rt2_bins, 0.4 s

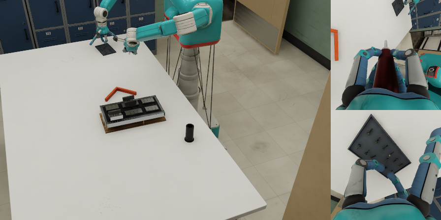R 516 -307 49, 0 0 -100, 27 -96 0, 12, tips 0 -13 112, 96 0 108, 0 13 112, -96 0 108. L 426 202 253, -6 -72 -69, 39 -65 65, 27, tips 0 21 123, 21 0 123, 0 -19 122, -19 0 122. Base. Camera 754 2011 1233, -22 -76 -61, -96 28 1

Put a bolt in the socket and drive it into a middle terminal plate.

0 127 126 107 128 129 145 229 128 128 128 128 128 128 128 128 128 128 128 128 128 128 128 128 128 128 232 128 128 128 128 128 128 128 128 128 128 128 128 128 128 128
